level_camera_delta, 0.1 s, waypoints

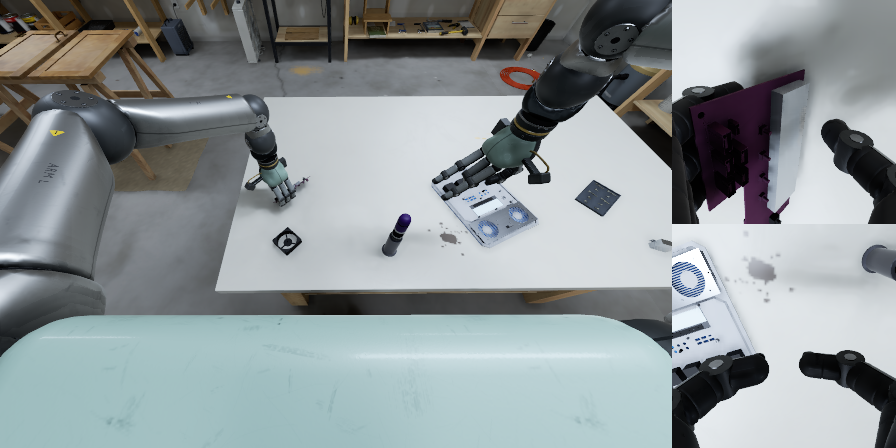R 335 407 337, 0 100 0, -98 0 -18, 18, tips 0 -19 129, 23 99 132, 0 17 130, -23 103 129. L -200 634 486, 0 100 0, -71 0 71, 52, tips 0 36 145, 23 -35 147, 0 -34 147, -23 -34 147. Base. Head 0 60. Camera 676, 0 87 50, 100 0 0

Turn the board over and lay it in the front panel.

R500500500500500500501t500500500i500503497m500501500r500500500 L500510500499500499502t500501500i500500500m500500500r500500500 B500501500 E500499
